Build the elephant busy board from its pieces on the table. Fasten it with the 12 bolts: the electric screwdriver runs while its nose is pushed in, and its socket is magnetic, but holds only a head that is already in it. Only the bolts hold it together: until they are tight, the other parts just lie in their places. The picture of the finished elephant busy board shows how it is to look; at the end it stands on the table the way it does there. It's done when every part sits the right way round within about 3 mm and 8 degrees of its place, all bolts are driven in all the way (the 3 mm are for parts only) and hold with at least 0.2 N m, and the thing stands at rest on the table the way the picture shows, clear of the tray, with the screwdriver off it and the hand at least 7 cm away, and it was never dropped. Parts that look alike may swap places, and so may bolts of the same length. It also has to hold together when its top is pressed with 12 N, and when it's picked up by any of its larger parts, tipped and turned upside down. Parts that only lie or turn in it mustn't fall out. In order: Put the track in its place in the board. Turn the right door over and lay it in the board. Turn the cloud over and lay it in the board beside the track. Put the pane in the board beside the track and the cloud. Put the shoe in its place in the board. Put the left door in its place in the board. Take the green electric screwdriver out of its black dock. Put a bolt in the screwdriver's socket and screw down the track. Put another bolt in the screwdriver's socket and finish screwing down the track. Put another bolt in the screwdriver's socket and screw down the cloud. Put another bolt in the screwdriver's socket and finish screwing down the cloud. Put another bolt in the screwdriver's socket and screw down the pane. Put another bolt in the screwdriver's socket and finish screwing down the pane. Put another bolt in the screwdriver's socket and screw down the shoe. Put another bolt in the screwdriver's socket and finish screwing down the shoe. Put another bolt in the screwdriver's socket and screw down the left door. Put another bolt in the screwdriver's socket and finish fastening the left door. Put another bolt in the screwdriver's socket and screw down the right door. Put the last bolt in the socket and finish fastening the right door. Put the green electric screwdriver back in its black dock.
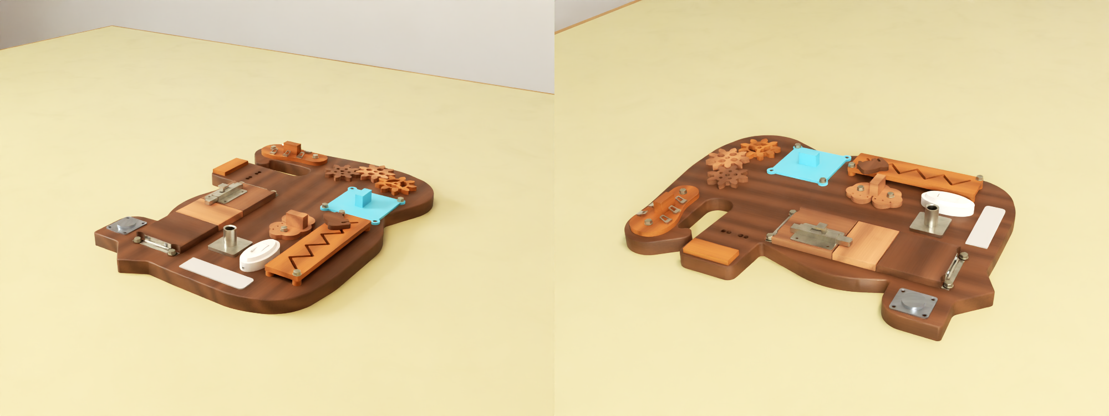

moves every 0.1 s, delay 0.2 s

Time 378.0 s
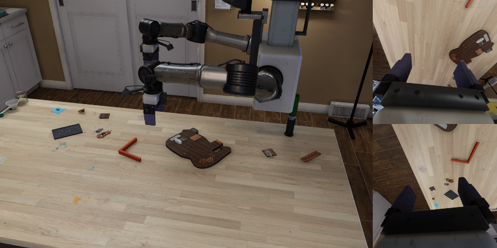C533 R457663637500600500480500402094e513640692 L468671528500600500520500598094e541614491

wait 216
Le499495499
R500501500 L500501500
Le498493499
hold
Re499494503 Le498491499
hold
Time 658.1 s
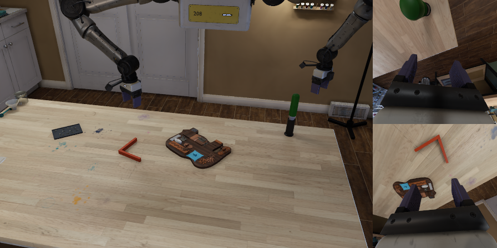C533 R431691595500600501431499572068e375593625 L652690624500600500572500569072e674569598

B500456499
B500470500
B500486500
hold
hold
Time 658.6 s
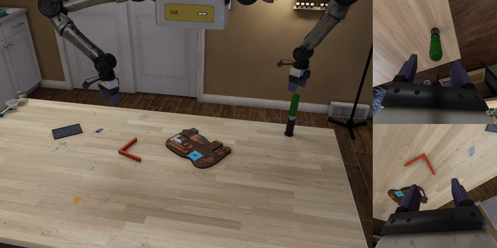C533 R410691600500600501431499572068e355593630 L632690628500600500572500569072e654569601

hold
hold
hold
hold
hold
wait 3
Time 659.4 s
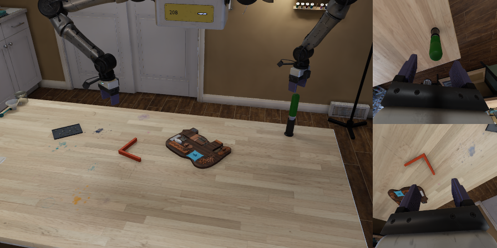C533 R411691599500600501431499572068e356593630 L633690627500600500572500569072e654569601

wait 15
L500501500500500500486
L501504500
L502509501
L503517501
L502523501
L502527501
L502529500
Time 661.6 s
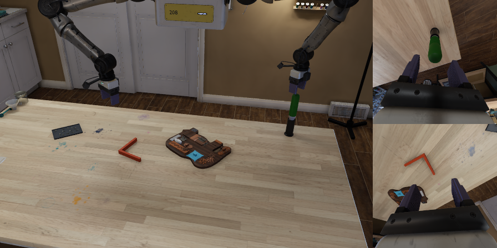C533 R412691599500600501431499572068e356593630 L634695628500600500572500569058e654576601

L502529499
L501527498
L501521499
L500513499
L500506500
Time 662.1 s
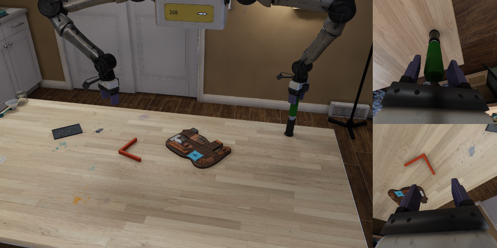C533 R411691599500600501431499572068e356593630 L635710627500600500572500569058e653589600

hold
hold
L500499500500500500460
L500499500500500500460
L500500500500500500460
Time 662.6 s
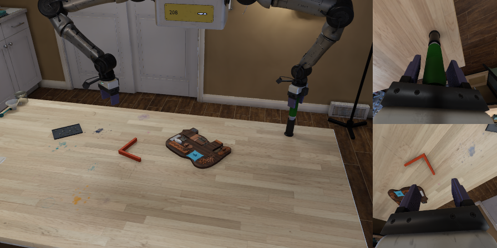C533 R411691599500600501431499572068e356593630 L635712627500600500572500569058e652591600

L500500500500500500460
L500500500500500500460
L500500500500500500461
hold
hold
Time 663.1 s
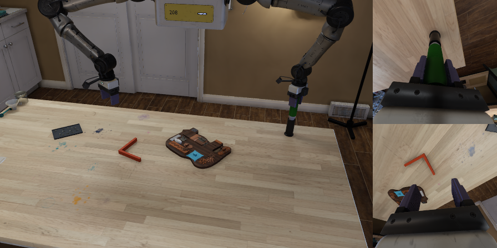C533 R411691599500600501431499572068e356593630 L635712627500600500572500569037e652591600

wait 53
R500501501500500500492
R498505503 L501497501
R495511506 L501493501
R490520509500501500500 L500487501
R487529513 L499480500
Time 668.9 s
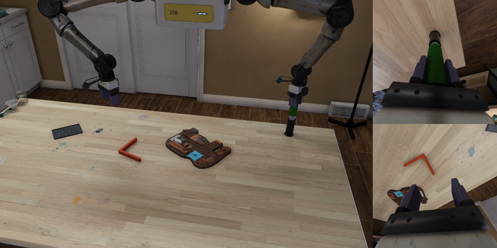C533 R410693601500600501431499572061e356594630 L635711627500600500572500569037e652590600

R483536517500501500500 L499475500
R482540521500501500500 L500471501
R481541522500501500500 L499468502
R482540522500501500500 L498466501
R482537518500501500500 L498465499
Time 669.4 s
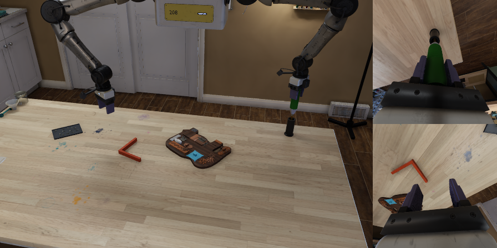C533 R401712610500600501432499574060e357600631 L634698628500600500572500569037e654577600

R483532515 L496466497
R487523510500501500500 L490470491
R492515506 L484477484
R496507502 L476486476500499500500
R499502500 L470492471
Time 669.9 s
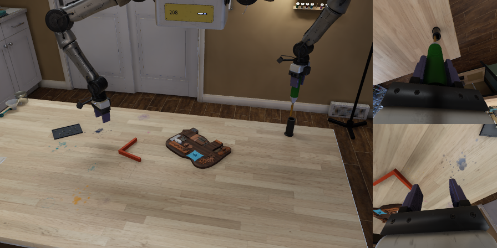C533 R394727617500600501434499575060e360608631 L630682624500600500572500569037e653561601

L464496466
L462498464500499501500
L461500464
L461501464499499500500
L461499464499498500500
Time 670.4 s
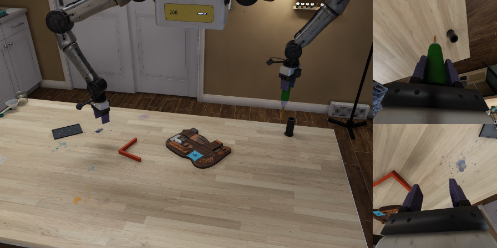C533 R394727617500600501434499575060e360608631 L612681607500600500571500570037e653564597

L460497465
L460498468500499501500
L458501472500499501500
L456502474
L453501475499498500500e488553488
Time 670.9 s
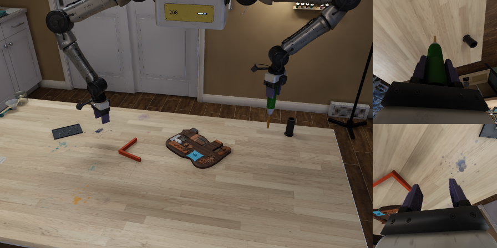C533 R394727617500600501434499575060e360608631 L591681589500600500569500572037e653581595

L452500475
L451499475500498501500
L452499480
L452500484500498501500
L452500491
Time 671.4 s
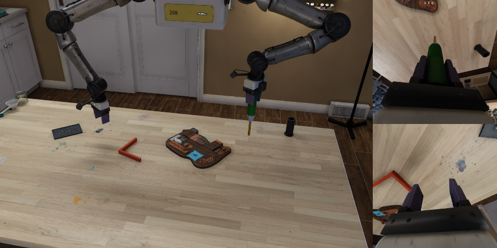C533 R394727617500600501434499575060e360608631 L566682577500600500567500574037e643610587

L453499496
L452499504500498500500
L451499510
L454499512500498501500
L461500509
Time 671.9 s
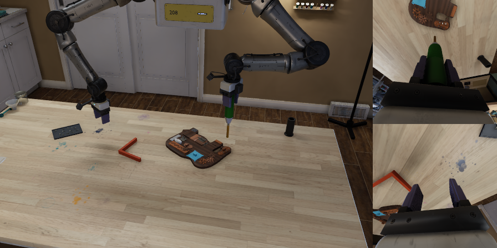C533 R394727617500600501434499575060e360608631 L540682576500600500565500576037e622635579

L473500506500499500500
L483499503
L492499502
hold
hold
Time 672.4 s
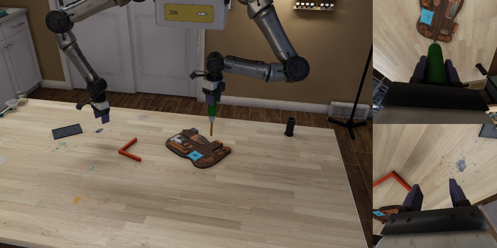C533 R394727617500600501434499575060e360608631 L527682579499600500564501577037e609644578

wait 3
B500495500
B500485500
B500471500
B500459500
B500449500
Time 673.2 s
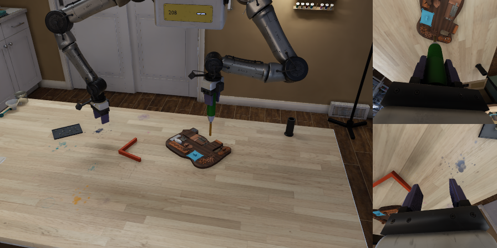C533 R390727617500600501434499575060e354608632 L524682580499600500564500577037e603644579

B500441500
B500436500
B500434500
B500435500
B500439500
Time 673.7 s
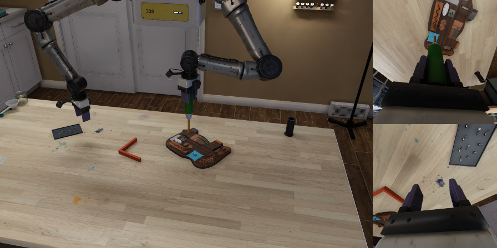C533 R361727624500600501434499575060e324608639 L494682586499600500564501577037e573644585

B500446500
B500455500
B500466500
B500478500
hold
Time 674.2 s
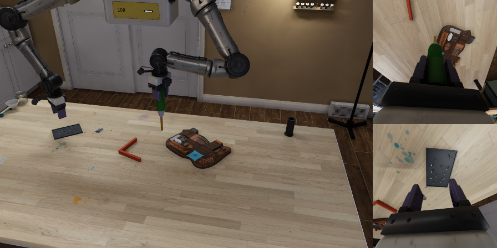C533 R332727630500600501434499575060e298608644 L466682592499600500564501577037e547645590

hold
hold
hold
hold
hold
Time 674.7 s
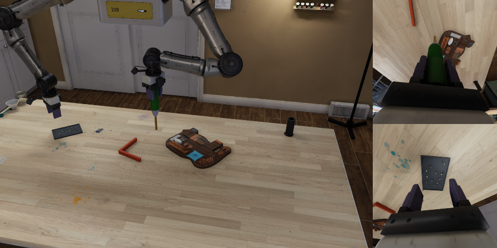C533 R330727630500600501434499575060e296608644 L463682592499600500564500577037e545644591

hold
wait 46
R500500500500499500466
R502502502501496500500
R504504504503490501500
R506507507504483501500e504508494
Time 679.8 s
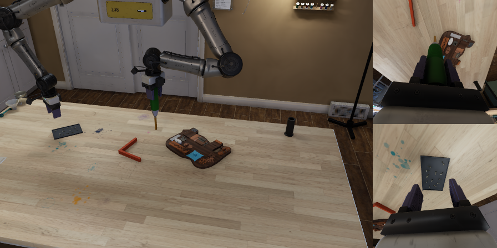C533 R329727630500600501433499574060e296608644 L463682592499600500564501577037e545644591

R507509509506478501500e506511495
R510511513508472501500e507514493
R512512514509468501500e509516492
R512514515509467500500e510518491
R511514516510468499500e511518492
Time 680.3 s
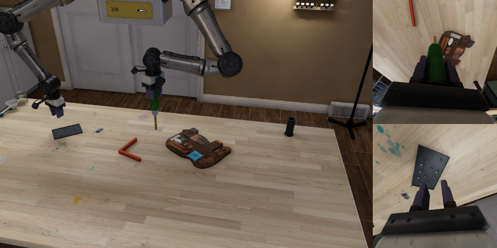C533 R333732635496599511410492543026e299614640 L463683592499600500564500577037e545644591

R511514515511468498500e511519493
R510513514511468497500e512518493
R509514513510470496500e513518494
R508515512510474496500
R507515509508480497500e513517495
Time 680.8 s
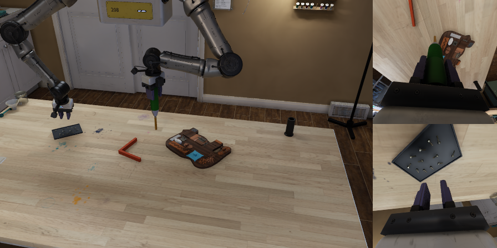C533 R339739643488596525402492484026e305624636 L463682592499600500564500577037e545644591

R504513505505486498500
R501511506503493499500e507510503
R501508502501497499500
R501504501
hold
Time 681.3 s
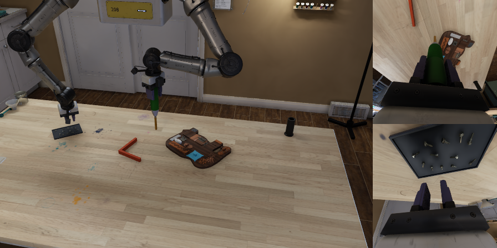C533 R341746648485594532410500457026e310631635 L463682592499600500564501577037e545644591

hold
hold
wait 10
R500501500500500500484
R500505500500505500500
R500510500500510500500
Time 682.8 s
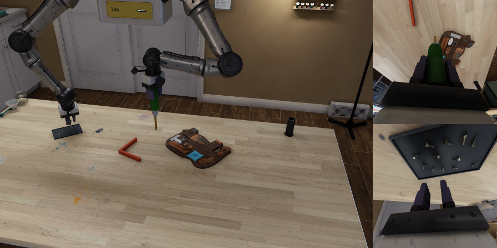C533 R341747648485594531410500457026e311631635 L463682592499600500564501577037e545644591

R501513500500509501500
R502513500
R502511500
R500509500
R500507500
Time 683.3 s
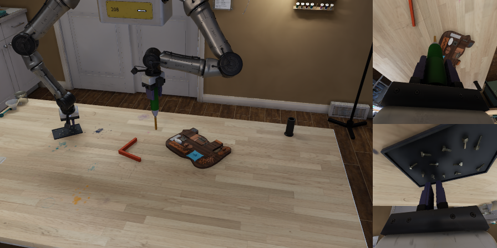C533 R341753648487594533406499467009e314635635 L463682592499600500564500577037e545644591

R500505499
R500503499
hold
hold
R500501500500500500491
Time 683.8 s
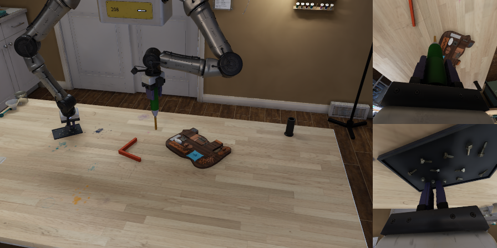C533 R341755648488594533406499466009e315636635 L463682592499600500564501577037e545644591

hold
hold
hold
hold
hold
hold
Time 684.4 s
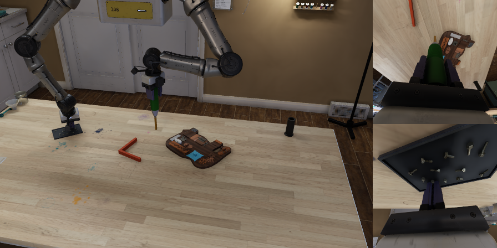C533 R341755648488594533406499466002e315636635 L463682592499600500564501577037e545644591

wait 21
R499500500
R499496500
R500489500
R502481499500502500500
R505478498500506500500
R510479495500512501500
R517482493500519502500
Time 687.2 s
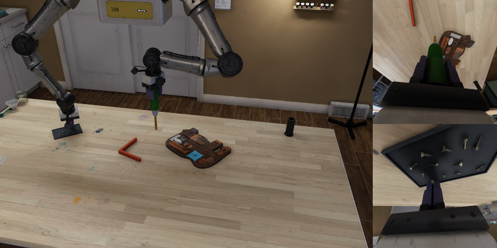C533 R342749647488594533405499468002e311632636 L463682592499600500564501577037e545644591

R522485491500526503500
R525488490500530504500
R527490488501533505500
R528491487502534505500
R528491487502534504500
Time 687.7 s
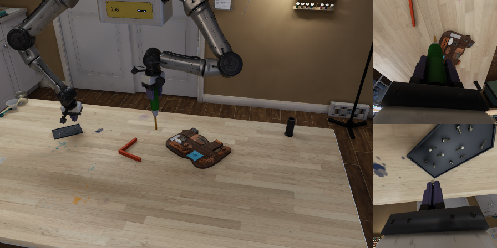C533 R352741643498593536401494511002e309630638 L463682592499600500564500577037e545644591

R527490487503534504500
R527490487505534505500
R528491487506534505500
R529492488506533505500
R529494489507533506500
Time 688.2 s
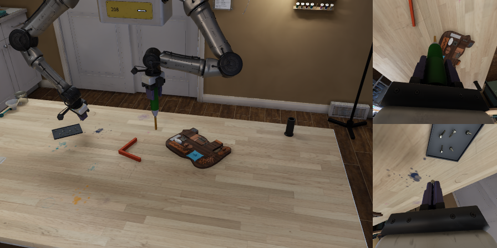C533 R367736636513592538427483566002e311633640 L463682592499600500564501577037e545644591

R528497488508533506500
R528498487509533505500
R528499487510532505500
R527500488511532506500
R528500487512532506500e513513496
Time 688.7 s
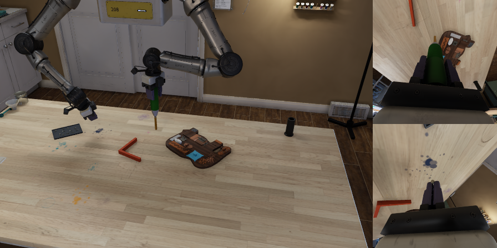C533 R382733629527588539479466592002e316639640 L463682592499600500564500577037e545644591

R529500487513532506500
R529501485513531506500
R529501486514531505500
R528501487515530505500
R528501488517530506500
